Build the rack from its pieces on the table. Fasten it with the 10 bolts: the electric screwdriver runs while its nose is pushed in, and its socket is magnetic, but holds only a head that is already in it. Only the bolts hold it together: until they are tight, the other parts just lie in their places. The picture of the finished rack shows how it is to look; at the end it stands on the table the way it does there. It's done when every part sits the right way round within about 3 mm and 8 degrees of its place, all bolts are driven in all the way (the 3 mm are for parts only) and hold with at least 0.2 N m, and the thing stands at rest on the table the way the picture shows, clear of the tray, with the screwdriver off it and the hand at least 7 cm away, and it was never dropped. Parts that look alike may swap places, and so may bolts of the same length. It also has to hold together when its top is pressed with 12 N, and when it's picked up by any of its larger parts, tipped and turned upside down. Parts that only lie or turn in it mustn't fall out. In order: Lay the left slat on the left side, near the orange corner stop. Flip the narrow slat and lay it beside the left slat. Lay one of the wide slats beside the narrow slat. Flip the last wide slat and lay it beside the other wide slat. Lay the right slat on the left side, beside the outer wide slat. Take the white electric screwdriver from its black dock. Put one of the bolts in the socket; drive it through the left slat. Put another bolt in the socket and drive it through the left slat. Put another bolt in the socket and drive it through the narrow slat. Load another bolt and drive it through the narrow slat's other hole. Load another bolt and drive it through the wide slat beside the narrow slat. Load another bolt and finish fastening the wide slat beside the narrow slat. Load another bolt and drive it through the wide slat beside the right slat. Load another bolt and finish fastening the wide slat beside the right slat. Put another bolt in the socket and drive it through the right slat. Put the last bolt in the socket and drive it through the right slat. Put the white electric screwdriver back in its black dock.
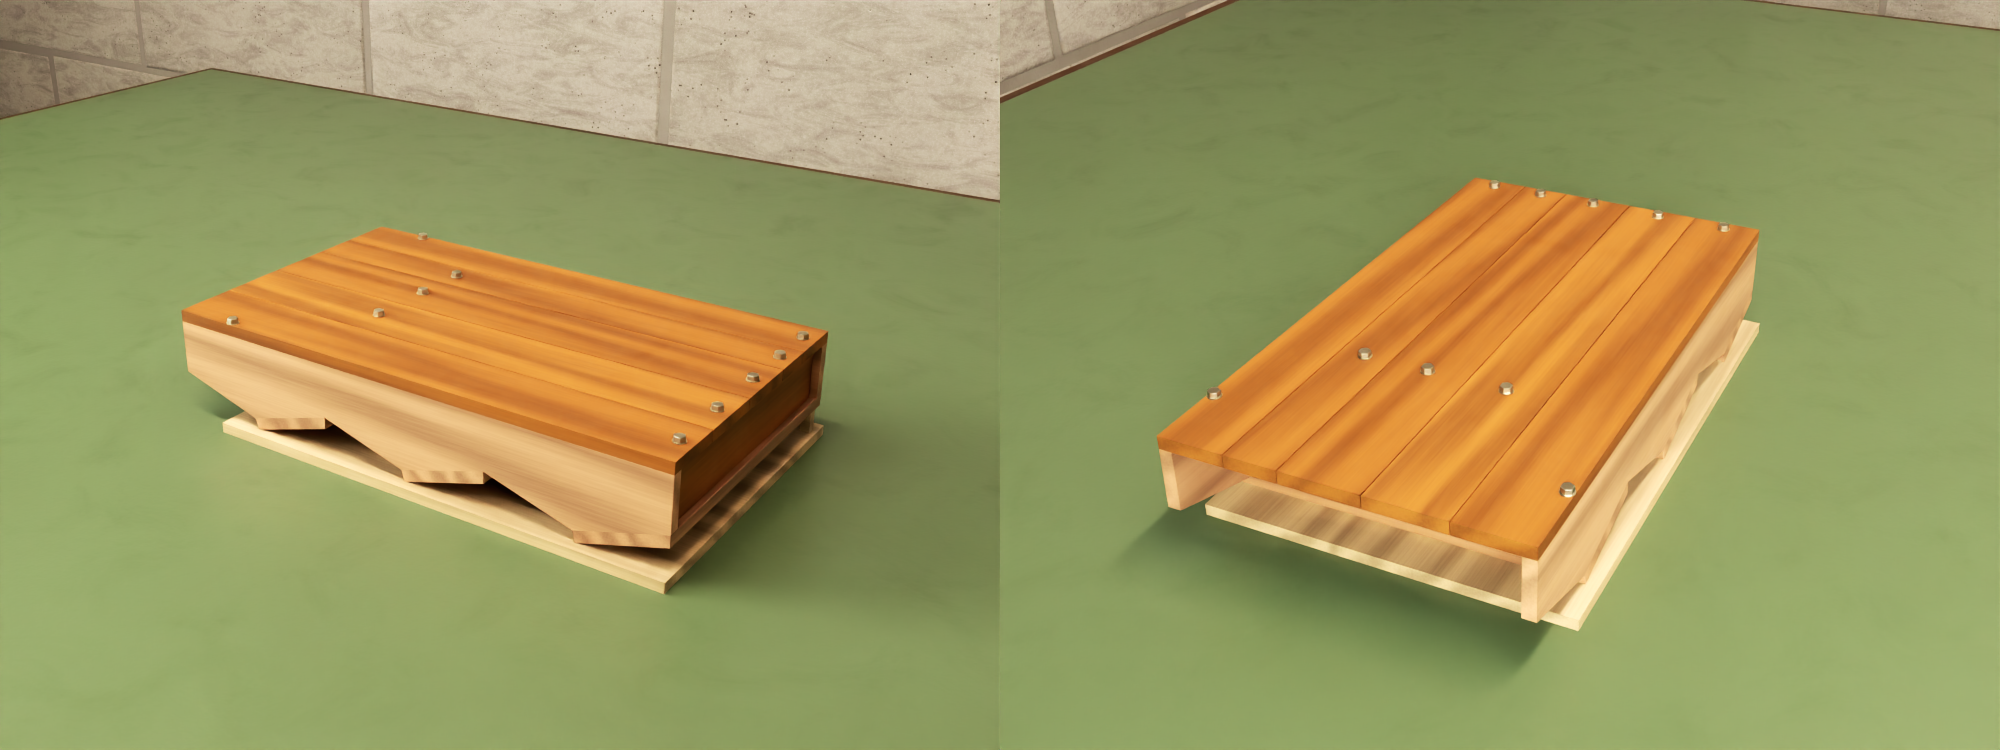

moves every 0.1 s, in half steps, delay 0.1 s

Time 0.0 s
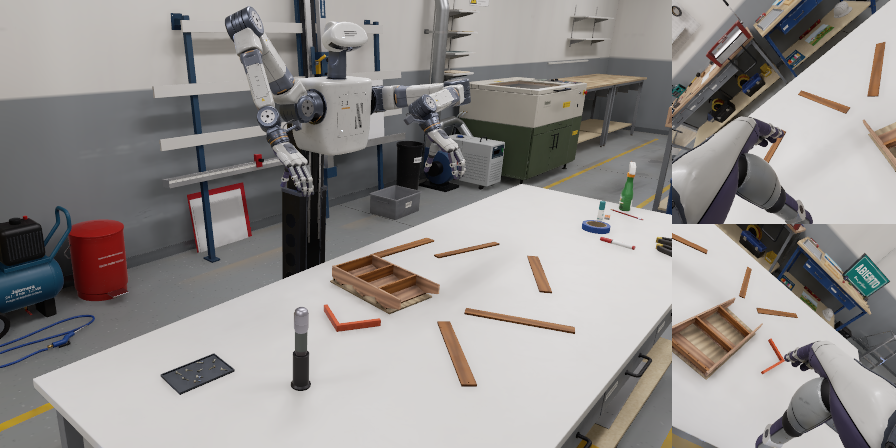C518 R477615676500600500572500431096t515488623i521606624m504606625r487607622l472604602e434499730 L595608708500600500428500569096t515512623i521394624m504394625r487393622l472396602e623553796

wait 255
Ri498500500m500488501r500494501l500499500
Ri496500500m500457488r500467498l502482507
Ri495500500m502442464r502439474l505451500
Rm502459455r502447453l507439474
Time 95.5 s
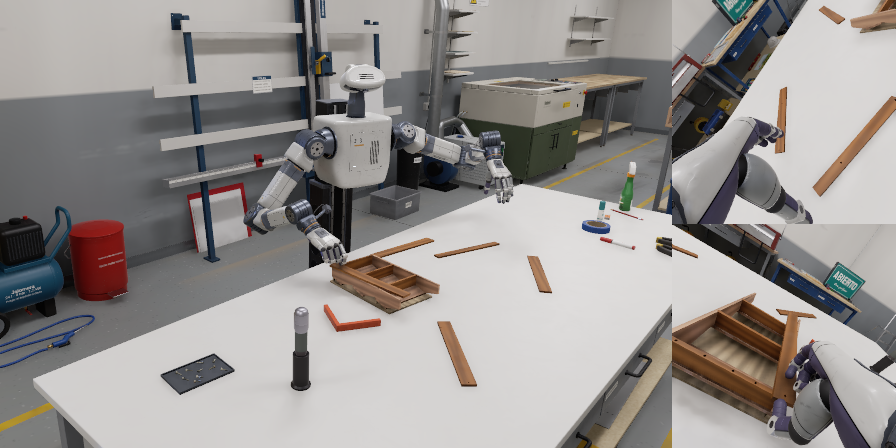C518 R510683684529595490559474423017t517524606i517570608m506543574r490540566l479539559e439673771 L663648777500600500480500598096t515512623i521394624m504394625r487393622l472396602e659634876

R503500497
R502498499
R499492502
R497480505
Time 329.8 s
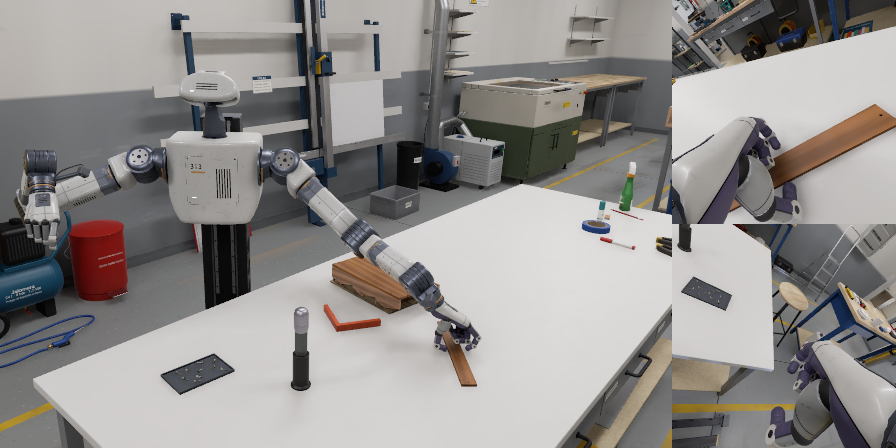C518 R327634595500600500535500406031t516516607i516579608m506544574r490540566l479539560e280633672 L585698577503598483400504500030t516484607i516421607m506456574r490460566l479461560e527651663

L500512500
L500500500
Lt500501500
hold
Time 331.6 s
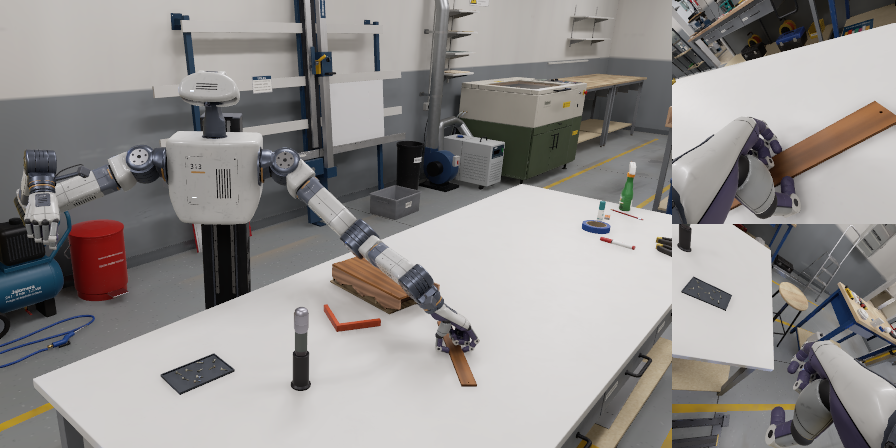C518 R327634595500600500535500406031t516516607i516579608m506544574r490540566l479539560e280633672 L585699577504598483400504501019t516477606i517429606m506456571r490460563l479461557e526651663

Lm500500497r500500497l500500498
L500508500t501488496i502512496m500500497r500500497l500500498
Lt501491497i502510497m500500497r500499497l500499498
Lt501490497m500500497l500499498
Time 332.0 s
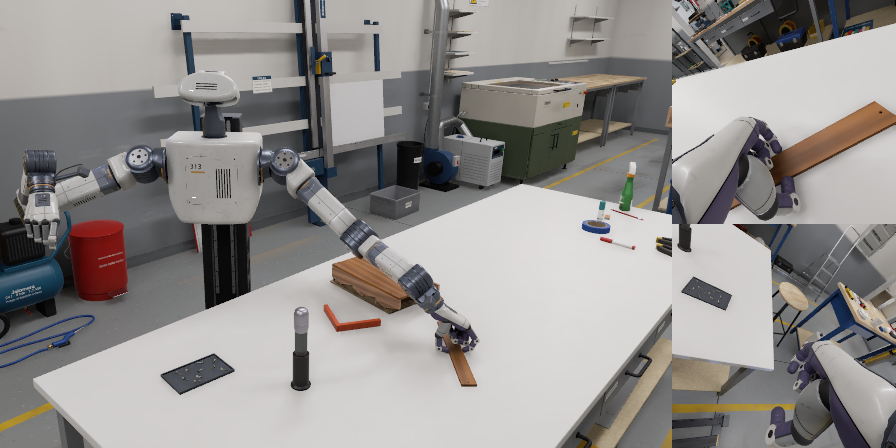C518 R326634595500600500535500406031t516516607i516579608m506544574r490540566l479539560e280633672 L585699577504598483400504501019t517477606i517429606m506456567r490460559l479460555e526651663

Lt501485494i502515494m500500497r500499498l500499498
L500508500t501484494m500499498
Lt501483494i502516494r500499499l500499499
Lm500499499l500499499
Lr499499499
Li503517494r499499499
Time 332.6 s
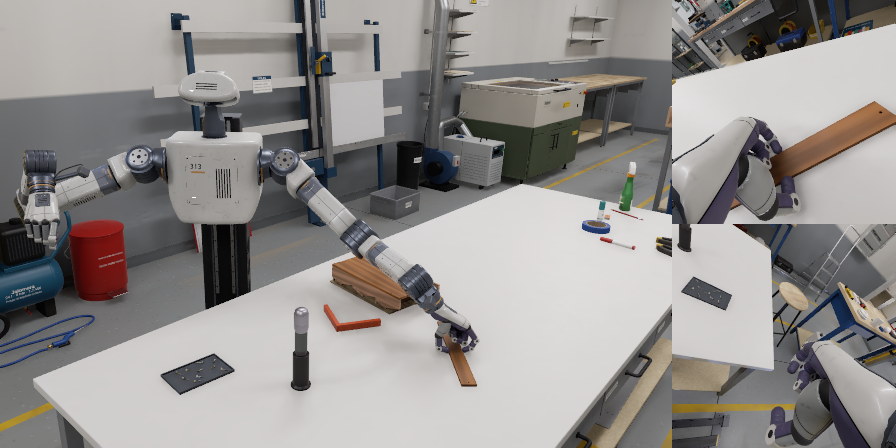C518 R326634595500600500535500406031t516516607i516579608m506544574r490540566l479539560e280633672 L585699577504598483400504501020t517477606i517429607m506455563r490458556l478458551e526651663

hold
hold
hold
Le476522490
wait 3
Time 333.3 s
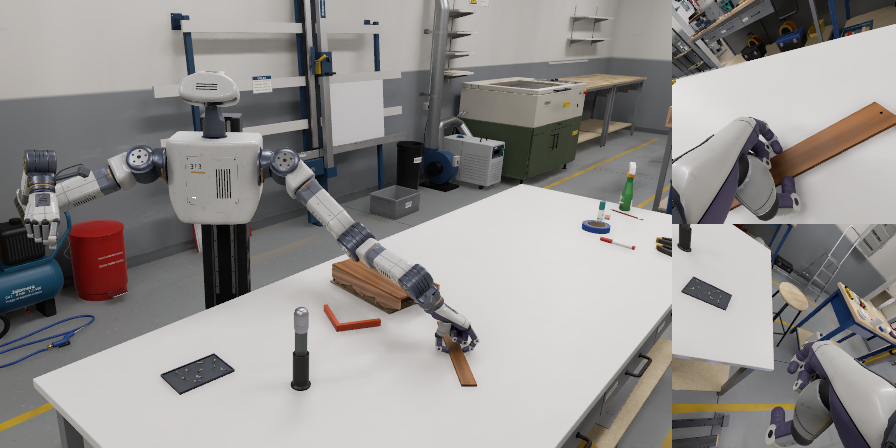C518 R326634595500600500535500406031t516516607i516579608m506544574r490540566l479539560e280634672 L585698577504598482400504500020t517477607i517429607m506455563r490457556l478458551e524654662

hold
L500508500
L500504500
L500498500
L500486500i503516493
L498472501
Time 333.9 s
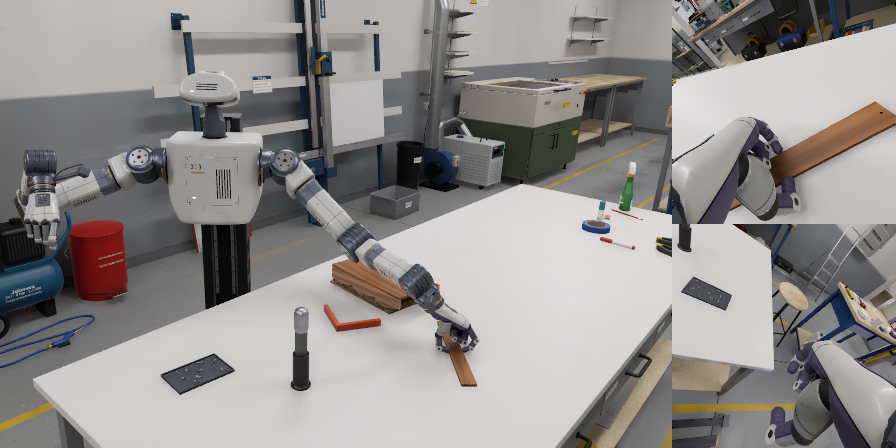C518 R327634595500600500535500406031t516516607i516579608m506544574r490540566l479539560e280634672 L585698577504598483400504500020t517477607i517430608m506455563r490457556l478458551e523654662

L498456501
L500446500
L498438501500504500500
L493436504500508500500
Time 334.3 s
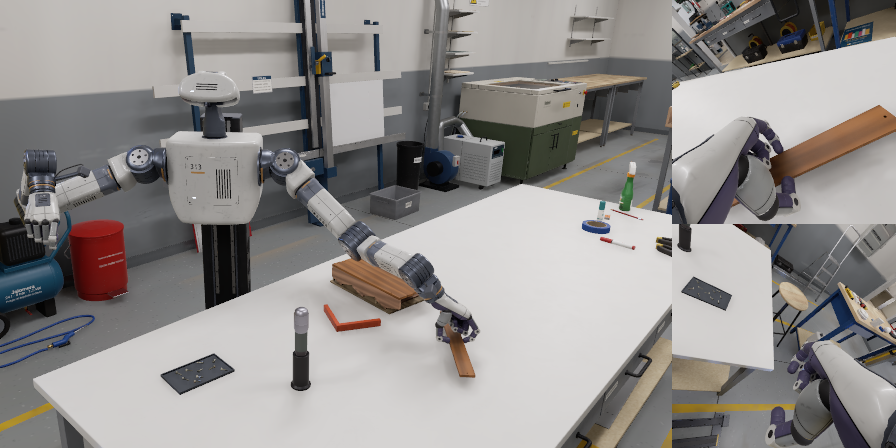C518 R327634595500600500535500406031t516516607i516579608m506544574r490540566l479539560e280634672 L585690577504598483400504501020t517477607i518430608m506455563r490457556l478458551e525653662

L482442509500518500500
L467456514501530502500
L452468520501544502500
L440482524501556502500
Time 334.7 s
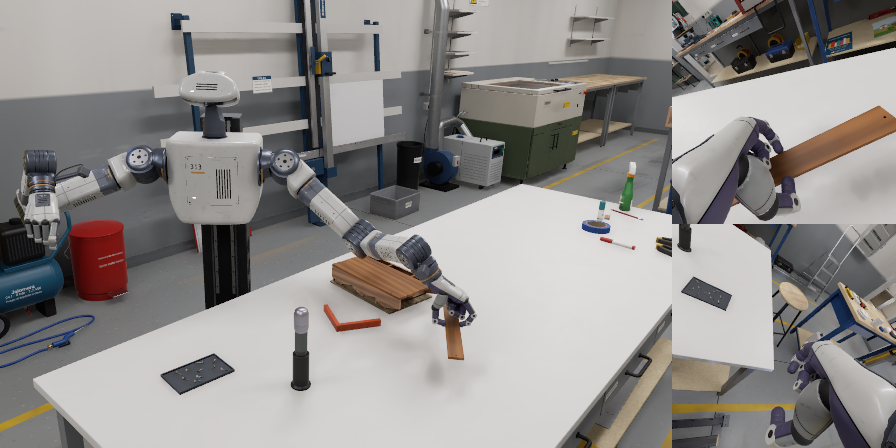C518 R327634595500600500535500406031t516516607i516579608m506544574r490540566l479539560e280634672 L580679579501598483401503515020t517477607i518430608m506455563r490457556l478458551e528652667

L433488528500564500500
L425492528500568500500
L423492529501568502500e523500579
L424494531501570502500
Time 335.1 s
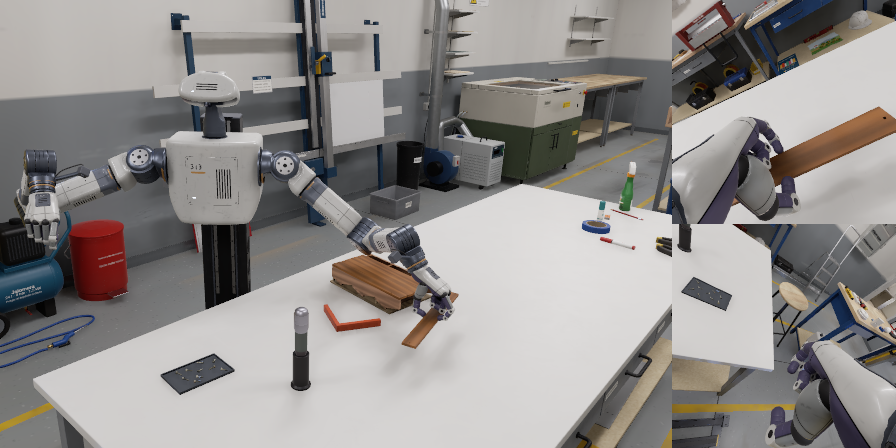C518 R327634595500600500535500406031t516516607i516579608m506544574r490540566l479539560e280634672 L566677584494599484416504555019t517477607i518430608m506455563r490457556l478458551e532656682

L425494530499570502500t502483493
L425496530499568502500
L423494529501568502500
L423492529501570502500
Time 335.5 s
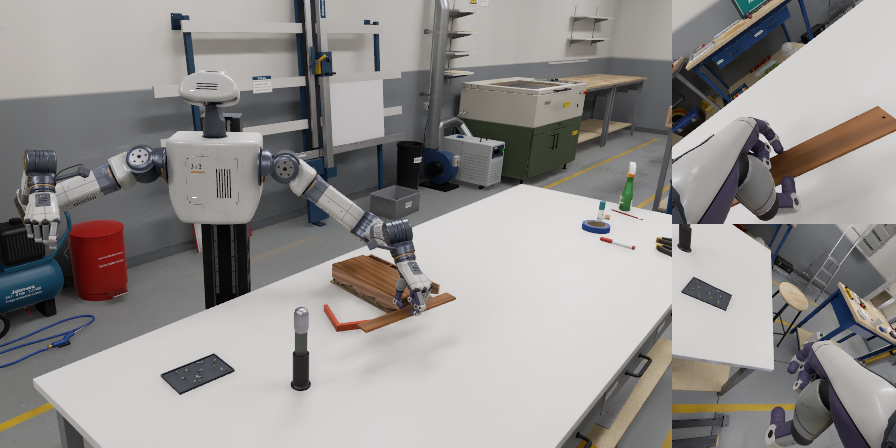C518 R327634595500600500535500406031t516516607i516579608m506544574r490540566l479539560e280633672 L551676590487599489450504586019t517477607i518430608m506455563r490457556l478458551e536655694

L423488529501570502500
L425488528501568502500
L424488526501568502500
L424490526501568502500
